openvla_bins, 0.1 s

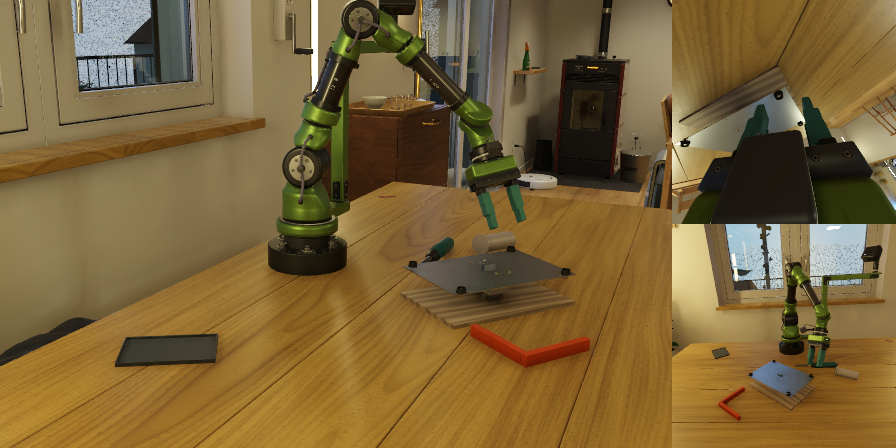R 345 -9 1459, 27 96 -13, 96 -25 16, 50. Camera 1244, 1 -97 -26

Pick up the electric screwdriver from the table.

119 128 136 129 140 135 136
